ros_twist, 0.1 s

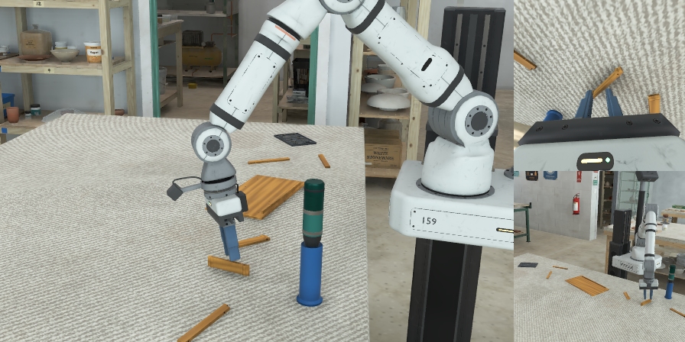R 371 -403 805, -1 19 -98, -81 -58 -10, 24. Base. Camera 1469 6 1335, -91 -30 -30, -32 95 1

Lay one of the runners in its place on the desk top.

twist: {linear: {x: -0.006, y: -0.009, z: -0.005}, angular: {x: -0.32, y: 0.09, z: -1.19}}
gripper: {position: 0.024}
cmd_vel: {linear: {x: 0.000, y: 0.000}, angular: {z: 0.00}}
